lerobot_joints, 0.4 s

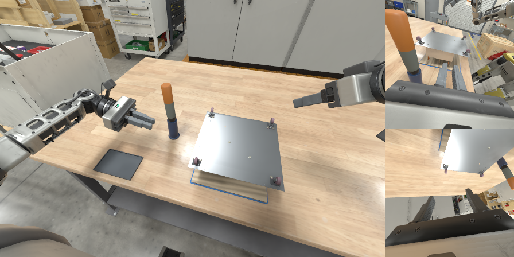R joints 48 42 -26 121 59 -92 20, 491 -174 285, 60 34 -73, -49 87 1, 75. L joints 22 56 -23 82 -45 82 -90, 425 249 160, 3 -97 -25, -100 -3 -1, 13. Torso joints 391. Base. Head 16 46. Camera 118 22 505, 67 19 -72, 27 -96 0
{"right_j1.pos": 48.5, "right_j2.pos": 42.2, "right_j3.pos": -25.7, "right_j4.pos": 121.3, "right_j5.pos": 58.6, "right_j6.pos": -91.9, "right_j7.pos": 20.4, "right_grip.pos": 68, "left_j1.pos": 21.8, "left_j2.pos": 56.1, "left_j3.pos": -23.2, "left_j4.pos": 82.2, "left_j5.pos": -45.1, "left_j6.pos": 81.8, "left_j7.pos": -90.2, "left_grip.pos": 12, "t1.pos": 390.7, "forward.pos": 0.0, "left.pos": 0.0, "turn_left.pos": 0.0, "pan.pos": 15.6, "tilt.pos": 45.9}

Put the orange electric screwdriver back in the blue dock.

{"right_j1.pos": 48.5, "right_j2.pos": 43.7, "right_j3.pos": -24.4, "right_j4.pos": 120.6, "right_j5.pos": 60.2, "right_j6.pos": -92.3, "right_j7.pos": 19.3, "right_grip.pos": 68, "left_j1.pos": 21.8, "left_j2.pos": 56.1, "left_j3.pos": -23.2, "left_j4.pos": 82.3, "left_j5.pos": -45.1, "left_j6.pos": 81.7, "left_j7.pos": -90.2, "left_grip.pos": 12, "t1.pos": 390.7, "forward.pos": 0.1, "left.pos": 0.1, "turn_left.pos": 0.0, "pan.pos": 15.8, "tilt.pos": 45.9}
